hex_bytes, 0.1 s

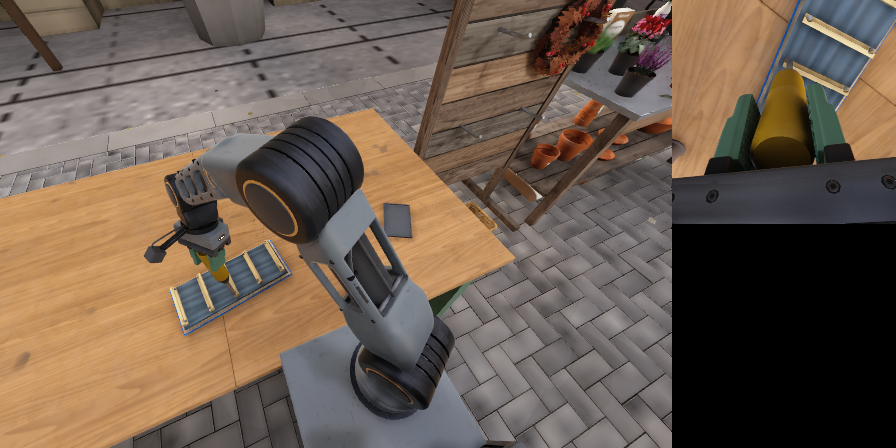R -289 552 318, -11 96 -25, -93 -1 37, 36. Base. Camera 773, 0 80 61, 100 0 0

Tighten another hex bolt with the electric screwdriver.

78B7AD7AE800800800B9A800800800
